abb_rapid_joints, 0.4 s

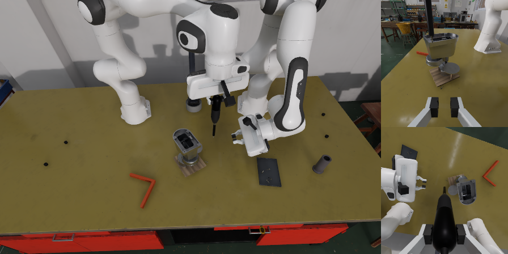R joints 7 2 44 103 -2 76 36, 428 77 421, 0 -1 -100, 26 -97 1, 33. L joints -3 4 5 157 88 73 20, 400 175 167, 2 -96 -29, -100 -3 1, 17. Camera 969 -6 884, -67 -2 -74, 2 100 -4
T_ROB_R: MoveAbsJ [7.1,2.4,43.8,103.1,-2.2,75.6,36.4], vmax, fine, tool0;
T_ROB_R: g_MoveTo 32.6;
T_ROB_L: MoveAbsJ [-2.7,4.1,4.9,157.1,87.6,72.6,20.5], vmax, fine, tool0;
T_ROB_L: g_MoveTo 17.0;

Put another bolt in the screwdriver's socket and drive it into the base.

T_ROB_R: MoveAbsJ [2.7,-6.1,38.2,109.9,3.4,75.3,24.8], vmax, fine, tool0;
T_ROB_R: g_MoveTo 22.7;
T_ROB_L: MoveAbsJ [2.3,7.9,8.7,159.0,96.6,53.6,17.0], vmax, fine, tool0;
T_ROB_L: g_MoveTo 12.7;
